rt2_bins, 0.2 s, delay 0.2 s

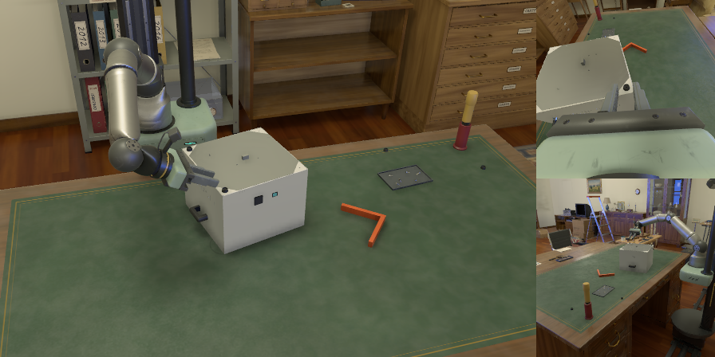R 681 82 239, -8 87 -49, 100 9 0, 26. Base. Camera 1854 -133 1065, -78 24 -57, 28 96 2

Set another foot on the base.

0 128 128 128 128 128 128 195 128 138 128
